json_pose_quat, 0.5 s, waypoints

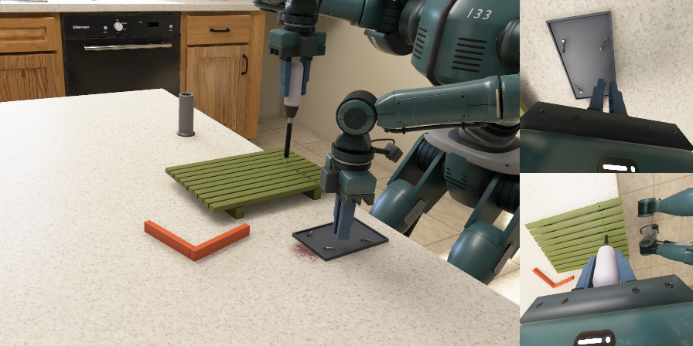R 425 -125 205, 1 0 -100, -100 0 -1, 33. L 517 167 42, 0 0 -100, 34 94 0, 10. Base. Camera 1110 766 490, -52 -76 -39, -84 54 7
{"right": {"position": [0.425, -0.125, 0.205], "rotation": [0.003, -0.708, 0.706, -0.001], "gripper": 0.033}, "left": {"position": [0.517, 0.167, 0.042], "rotation": [0.002, -0.174, -0.985, 0.001], "gripper": 0.010}, "base": [0.000, 0.000, 0.000]}

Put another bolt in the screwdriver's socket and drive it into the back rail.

{"right": {"position": [0.425, -0.124, 0.206], "gripper": 0.000}}
